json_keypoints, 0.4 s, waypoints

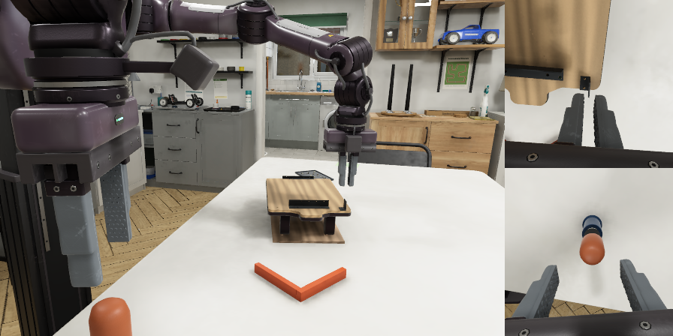R 608 -320 256, 1 3 -100, 54 -84 -2, 62. L 618 326 156, 0 0 -100, 86 51 0, 10. Base. Camera 859 -492 395, -51 83 -25, 85 52 1
{"right": {"points": [607.6, -322.7, 375.7, 586.4, -285.2, 256.5, 630.1, -354.1, 255.0]}, "left": {"points": [618.7, 325.7, 276.1, 631.0, 333.3, 156.0, 605.5, 318.2, 156.1]}, "base": [0.0, 0.0, 0.000]}

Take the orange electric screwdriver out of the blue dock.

{"right": {"points": [610.7, -321.7, 371.0, 589.7, -286.9, 250.9, 631.1, -357.2, 251.0]}, "left": {"points": [618.5, 325.8, 276.2, 631.0, 333.5, 156.1, 605.4, 318.3, 156.2]}, "base": [-0.1, 0.0, 0.000]}
